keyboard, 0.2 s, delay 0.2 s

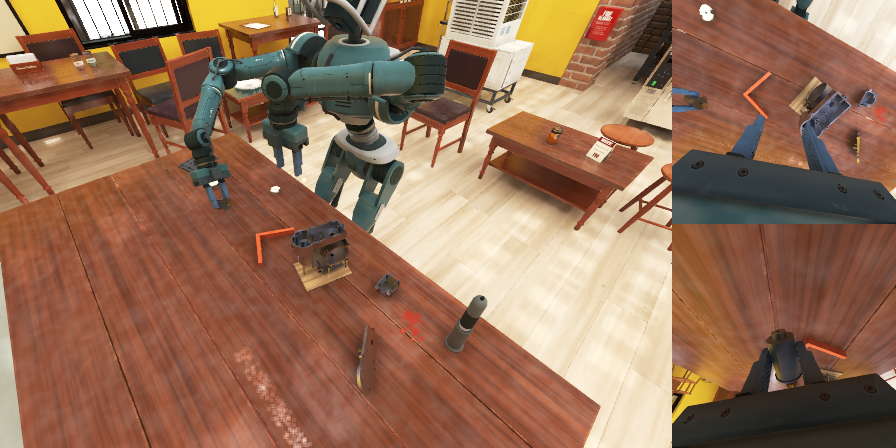R -378 650 766, 26 85 -46, 61 22 76, 34. L -121 445 672, 0 100 -1, 80 -1 -60, 53. Base. Camera 766, 0 70 72, 100 -1 0

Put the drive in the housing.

R> d38 r28 w1 k6 q1 l11 x10 L> a26 r6 w29 q3 x19
